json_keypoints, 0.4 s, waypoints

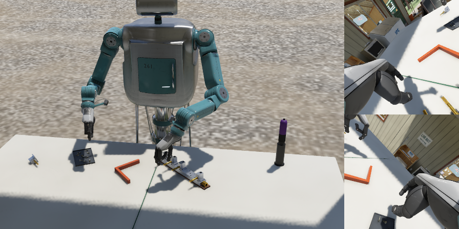R 449 -265 903, 21 4 -98, 96 18 21, 19, tips 15 23 124, 16 71 125, 6 43 74. L 560 112 868, -1 -7 -100, -78 62 -3, 25, tips 15 -19 125, 15 -74 125, 6 -43 74. Base. Camera 2078 435 1841, -89 -16 -43, -17 99 -2
{"right": {"points": [424.0, -270.4, 1020.0, 430.4, -268.9, 898.6, 467.9, -262.0, 907.0], "thumb": [15.3, 23.3, 124.1], "index": [15.8, 71.1, 124.7], "middle": [5.9, 43.5, 74.3]}, "left": {"points": [561.8, 120.5, 987.3, 542.8, 126.4, 866.8, 577.8, 98.5, 868.3], "thumb": [14.9, -18.9, 124.6], "index": [15.2, -74.1, 125.0], "middle": [6.2, -43.3, 74.3]}, "base": [0.0, 0.0, 0.000]}

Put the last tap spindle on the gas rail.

{"right": {"points": [424.4, -272.3, 1019.5, 430.9, -269.1, 898.1, 468.7, -262.1, 906.6], "thumb": [15.5, 23.9, 124.1], "index": [15.8, 70.3, 124.7], "middle": [5.7, 43.6, 75.1]}, "left": {"points": [562.8, 120.3, 986.9, 543.8, 126.7, 866.5, 578.8, 98.8, 867.8], "thumb": [15.0, -19.0, 124.7], "index": [15.3, -73.5, 124.9], "middle": [6.1, -43.3, 74.5]}, "base": [0.8, -116.9, 0.003]}
